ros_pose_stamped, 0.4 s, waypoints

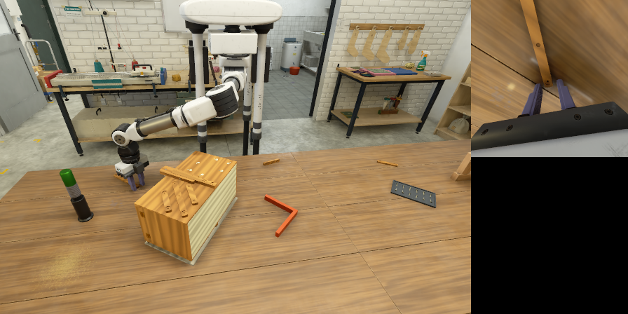R 544 -429 775, 0 0 -100, -76 65 0, 30. Base. Camera 1328 -170 1380, -83 14 -54, 16 99 2
pose: {position: {x: 0.5443, y: -0.4289, z: 0.7749}, orientation: {x: -0.419, y: 0.908, z: 0.001, w: 0.000}}
gripper: {position: 0.0298}
base: {forward: 0.0000, left: 0.0000, turn_left: 0.000}

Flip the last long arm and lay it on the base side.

pose: {position: {x: 0.4971, y: -0.4823, z: 0.7846}, orientation: {x: -0.419, y: 0.908, z: 0.000, w: 0.000}}
base: {forward: 0.0000, left: 0.0001, turn_left: 0.000}
